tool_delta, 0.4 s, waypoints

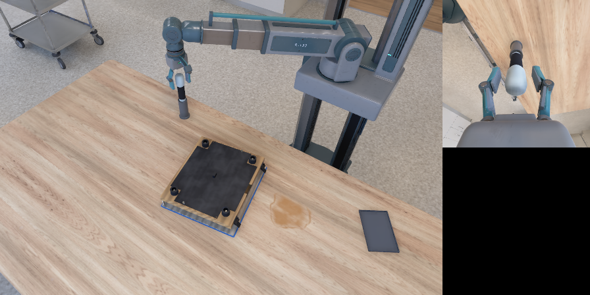R -179 847 1076, 1 100 0, -83 1 -56, 61. Base. Camera 1032, -1 76 65, 100 2 0

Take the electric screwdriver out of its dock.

R500500500500500500439
